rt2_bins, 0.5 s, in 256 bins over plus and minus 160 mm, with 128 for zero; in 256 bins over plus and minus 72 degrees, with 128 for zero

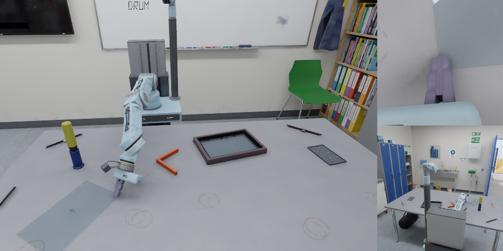R 899 -103 778, 58 -33 -74, -50 -86 0, 0. Base. Camera 1561 89 1414, -87 11 -48, 12 99 0

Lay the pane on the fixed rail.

0 130 127 130 128 127 128 239 128 128 128
